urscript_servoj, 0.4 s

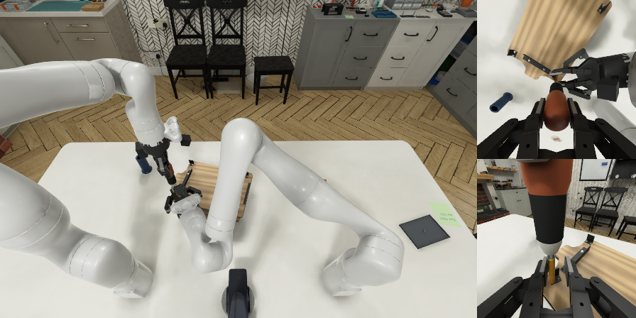R joints 56 67 -48 115 -48 -101 33, 329 215 899, 82 48 -30, 50 -86 0, 26. L joints 15 1 -5 113 0 66 52, 335 227 1029, 0 0 -100, -95 -31 0, 34. Camera -84 -1 1581, 63 -1 -77, -1 -100 0
servoj([0.9825, 1.1670, -0.8311, 2.0057, -0.8436, -1.7629, 0.5760]) # right
rq_move(178) # right
servoj([0.2704, 0.0193, -0.0861, 1.9765, 0.0023, 1.1451, 0.9024]) # left
rq_move(153) # left

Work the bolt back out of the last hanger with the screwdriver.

servoj([0.2557, 0.0155, -0.0839, 1.9772, -0.0113, 1.1417, 1.2839]) # left
rq_move(255) # left
